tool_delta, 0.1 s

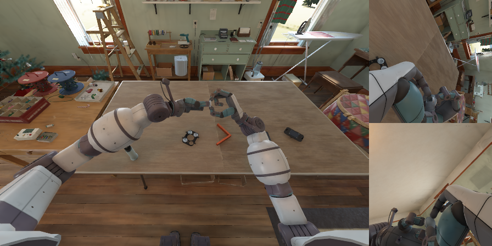R 116 385 444, -100 0 0, 0 -71 70, 11, tips 25 34 133, 27 77 135, 9 54 84. L 115 386 436, 100 -1 -1, -1 -71 -71, 6, tips 24 -38 134, 26 -75 136, 9 -55 92. Base. Head 0 50. Camera 1493, 0 77 64, 100 0 0

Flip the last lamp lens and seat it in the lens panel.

R500500500500500500497t500501499i501496499m500500500 L500500500500500500496t500496499i500500500m500500500 B500500500 E500501
